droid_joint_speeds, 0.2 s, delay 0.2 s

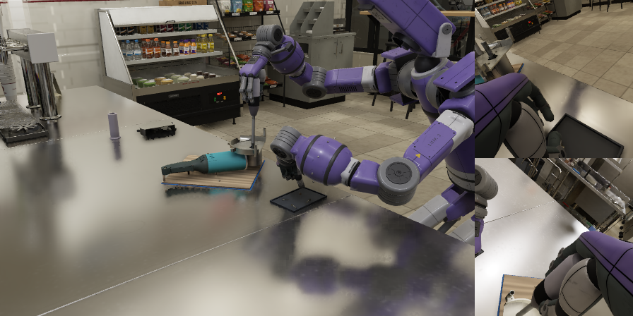R joints 108 39 -36 88 77 -93 -5, 599 -175 261, 2 5 -100, 72 69 4, 29, tips 14 23 124, 24 67 125, 6 67 125, -10 43 55. L joints 86 24 -48 83 91 -87 -37, 492 19 33, -30 -7 -95, -5 100 -5, 8, tips 17 -31 107, 18 -63 107, 7 -44 75, -10 -40 66. Torso joints 309. Base. Camera 804 1216 572, -10 -93 -34, -99 11 -2

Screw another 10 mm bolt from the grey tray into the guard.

[0.00, 0.00, 0.00, 0.00, 0.00, 0.00, 0.00, 0.85, 0.000, 0.000, 0.000, 0.000, 0.000, 0.000, 0.000, 0.000, 0.000, 0.000, 0.000, 0.000, 0.00, 0.00, 0.00, 0.00, 0.00, 0.00, 0.00, 0.92, 0.000, 0.000, 0.000, 0.000, 0.000, 0.000, 0.000, 0.000, 0.000, 0.000, 0.000, 0.000, 0.000, 0.000, 0.000, 0.00]
